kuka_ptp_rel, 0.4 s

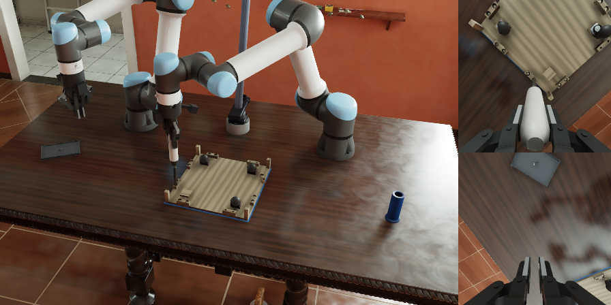R joints -23 -14 113 99 90 -83, 465 -449 276, 0 0 -100, -87 50 0, 11. L joints 41 25 79 104 90 -8, 469 -116 215, 0 1 -100, 75 66 0, 29. Camera 1724 401 1075, -80 -20 -56, -25 97 1

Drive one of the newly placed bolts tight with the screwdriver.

L: PTP_REL {A1 0.01, A2 0.26, A3 0.73, A4 0.97, A5 0.00, A6 0.01}
L: GRIP(0.2)
